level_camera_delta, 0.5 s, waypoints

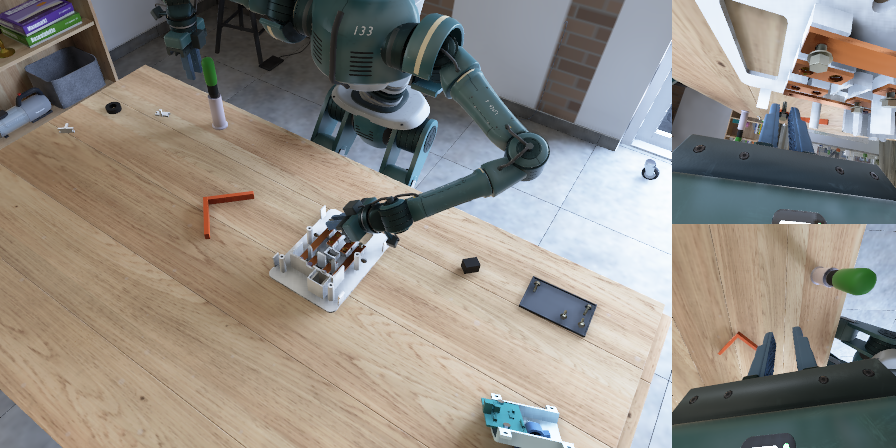R -359 761 1197, 1 100 0, 34 -1 94, 24. L -3 972 871, -64 62 46, -58 1 -81, 13. Base. Camera 1027, 0 75 66, 100 0 0

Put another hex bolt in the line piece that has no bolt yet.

R500499500 L499504499500500500487 B500500500
